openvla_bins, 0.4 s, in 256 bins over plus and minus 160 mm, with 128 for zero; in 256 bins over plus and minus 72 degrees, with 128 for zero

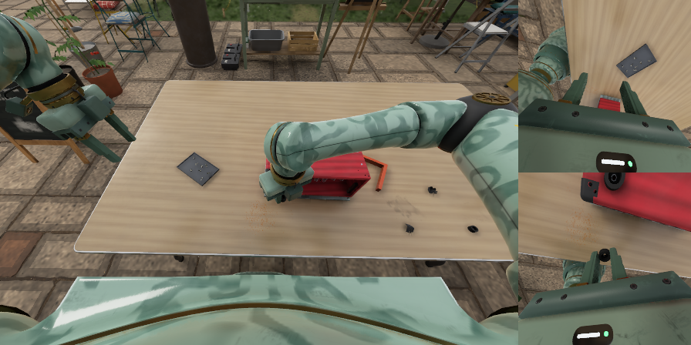R 64 65 466, 5 52 85, 91 -37 18, 20. L -327 -62 411, 22 61 77, 6 -79 61, 60. Base. Head 0 57. Camera 584, 0 -54 -84

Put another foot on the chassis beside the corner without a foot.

129 59 121 131 148 157 39 128 128 128 128 128 128 138 128 128 128 128 128
